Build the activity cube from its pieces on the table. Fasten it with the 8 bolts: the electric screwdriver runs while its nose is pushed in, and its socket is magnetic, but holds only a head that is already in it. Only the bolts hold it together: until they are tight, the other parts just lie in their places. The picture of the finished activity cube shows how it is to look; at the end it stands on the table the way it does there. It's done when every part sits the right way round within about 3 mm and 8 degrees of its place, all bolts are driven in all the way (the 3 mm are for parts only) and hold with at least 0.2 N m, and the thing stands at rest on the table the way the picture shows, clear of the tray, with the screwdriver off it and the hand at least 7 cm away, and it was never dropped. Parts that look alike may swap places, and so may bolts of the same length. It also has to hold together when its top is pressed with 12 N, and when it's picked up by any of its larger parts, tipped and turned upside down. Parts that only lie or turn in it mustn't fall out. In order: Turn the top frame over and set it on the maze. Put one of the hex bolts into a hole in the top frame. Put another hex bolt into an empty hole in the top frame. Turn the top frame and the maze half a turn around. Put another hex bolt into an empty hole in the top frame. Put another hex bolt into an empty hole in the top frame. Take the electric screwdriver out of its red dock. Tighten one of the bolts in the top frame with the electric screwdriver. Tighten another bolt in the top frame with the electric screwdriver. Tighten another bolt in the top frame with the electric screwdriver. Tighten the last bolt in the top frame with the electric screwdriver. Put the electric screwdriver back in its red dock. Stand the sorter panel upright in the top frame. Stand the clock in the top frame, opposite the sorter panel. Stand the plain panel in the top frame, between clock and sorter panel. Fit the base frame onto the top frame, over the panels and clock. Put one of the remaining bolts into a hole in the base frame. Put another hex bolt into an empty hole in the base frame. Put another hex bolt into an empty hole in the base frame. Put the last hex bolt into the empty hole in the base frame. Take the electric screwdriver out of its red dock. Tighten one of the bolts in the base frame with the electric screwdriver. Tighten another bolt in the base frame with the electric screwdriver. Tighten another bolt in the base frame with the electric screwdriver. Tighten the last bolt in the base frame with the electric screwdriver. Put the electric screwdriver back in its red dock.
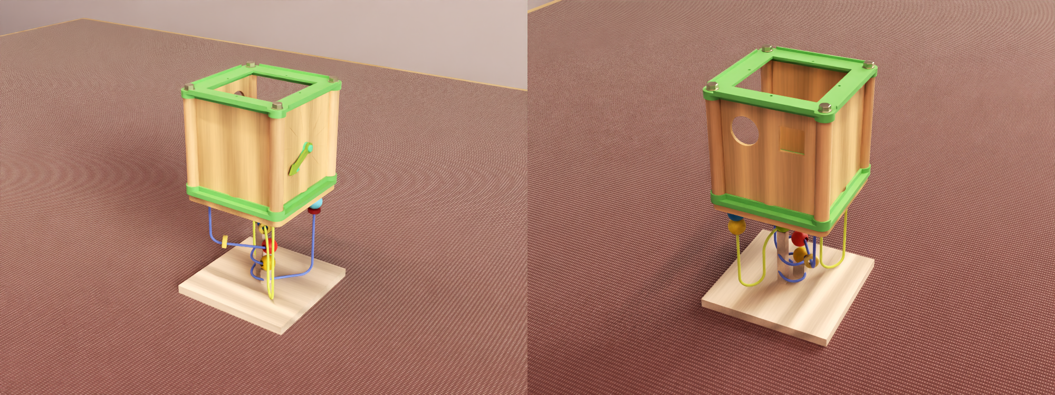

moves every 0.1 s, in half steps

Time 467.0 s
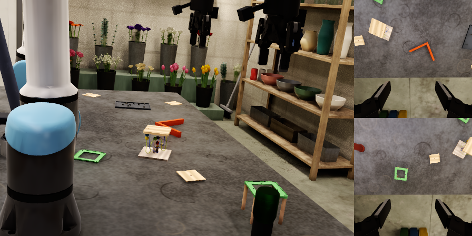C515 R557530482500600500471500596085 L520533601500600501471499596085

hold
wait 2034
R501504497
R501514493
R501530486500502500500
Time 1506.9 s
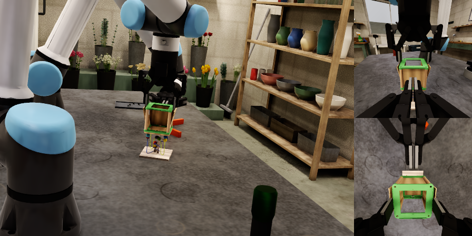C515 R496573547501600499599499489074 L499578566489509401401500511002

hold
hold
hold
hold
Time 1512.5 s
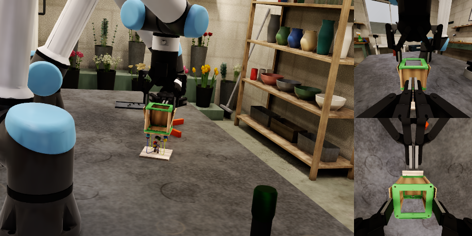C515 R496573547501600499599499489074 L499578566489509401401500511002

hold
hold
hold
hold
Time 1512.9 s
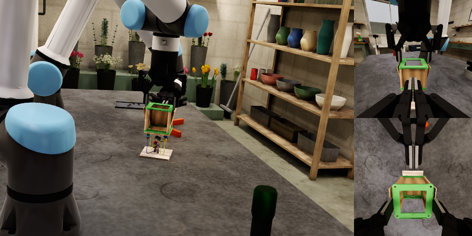C515 R496573547501600499599499489074 L499578566489509401401500511002

hold
hold
hold
hold
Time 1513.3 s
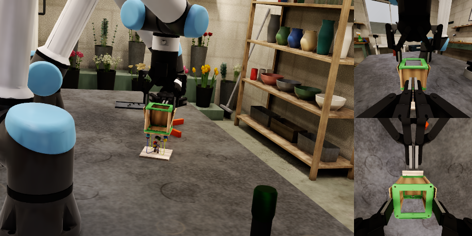C515 R496573547501600499599499489074 L499578566489509401401500511002

hold
hold
hold
hold
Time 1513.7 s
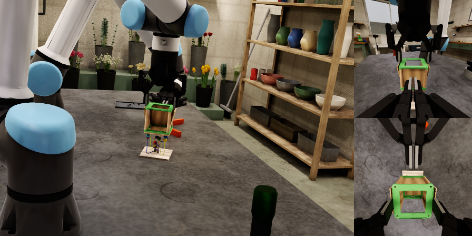C515 R496573547501600499599499489074 L499578566489509401401500511002

hold
hold
hold
hold
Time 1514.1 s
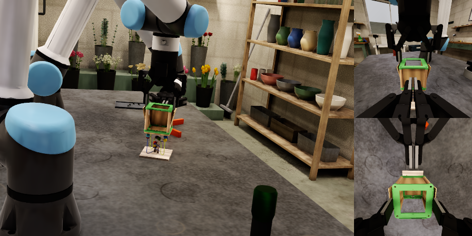C515 R496573547501600499599499489074 L499578566489509401401500511002

hold
hold
hold
hold
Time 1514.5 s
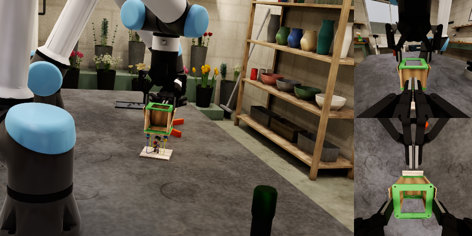C515 R496573547501600499599499489074 L499578566489509401401500511002

hold
hold
hold
hold
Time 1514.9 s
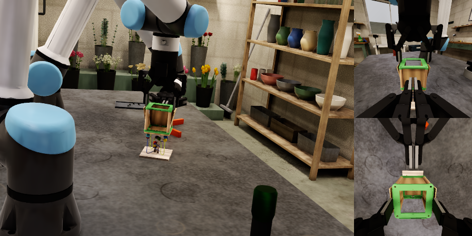C515 R496573547501600499599499489074 L499578566489509401401500511002

hold
hold
hold
hold
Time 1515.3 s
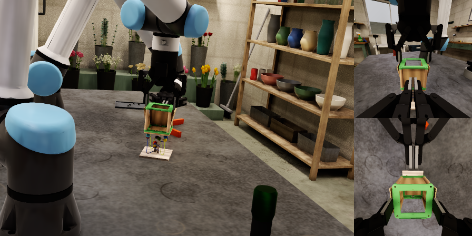C515 R496573547501600499599499489074 L499578566489509401401500511002

hold
hold
hold
hold
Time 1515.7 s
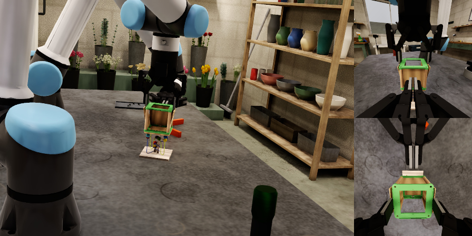C515 R496573547501600499599499489074 L499578566489509401401500511002

hold
hold
hold
hold
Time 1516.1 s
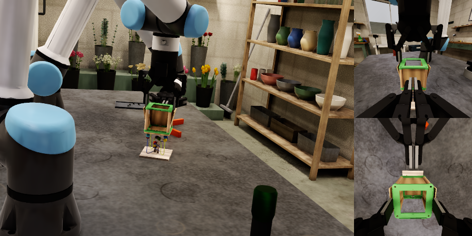C515 R496573547501600499599499489074 L499578566489509401401500511002

hold
hold
hold
hold
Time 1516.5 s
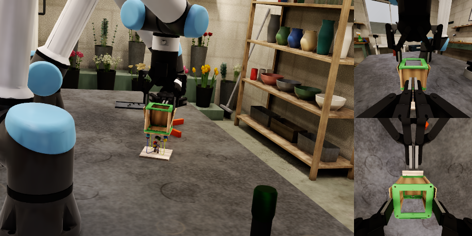C515 R496573547501600499599499489074 L499578566489509401401500511002

hold
hold
hold
hold
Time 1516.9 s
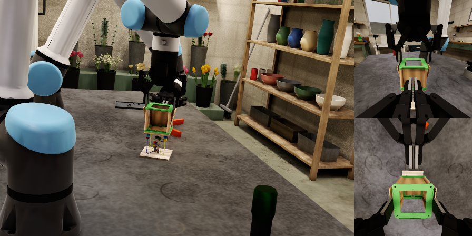C515 R496573547501600499599499489074 L499578566489509401401500511002

hold
hold
hold
hold
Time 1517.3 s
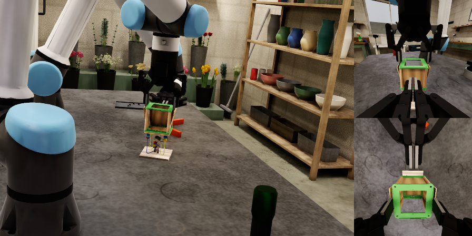C515 R496573547501600499599499489074 L499578566489509401401500511002

hold
hold
hold
hold
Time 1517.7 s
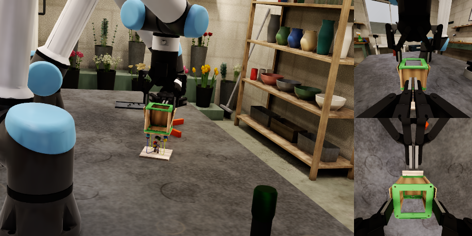C515 R496573547501600499599499489074 L499578566489509401401500511002

hold
hold
hold
hold
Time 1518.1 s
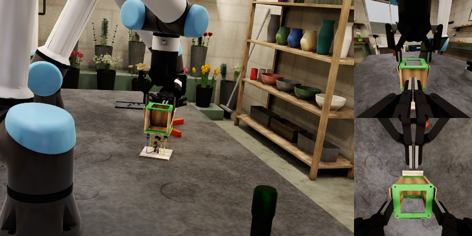C515 R496573547501600499599499489074 L499578566489509401401500511002

hold
hold
hold
hold
